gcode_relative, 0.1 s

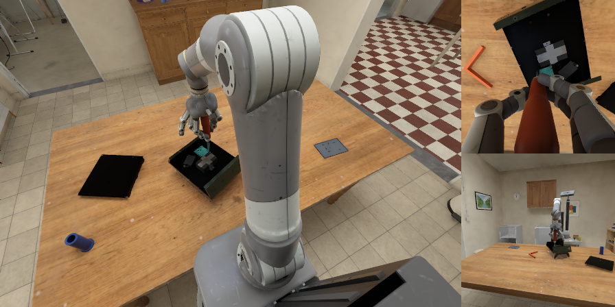R 561 -20 218, 1 0 -100, -1 100 0, 18, tips 0 -23 175, 30 7 178, 0 19 177, -30 94 176. Base. Camera 9 125 775, 56 -26 -79, -42 -91 0

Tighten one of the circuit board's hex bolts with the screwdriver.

G91 G1 X-0.3 Y0.3 Z-1.0 A0.0 B0.0 C0.0 S3.6
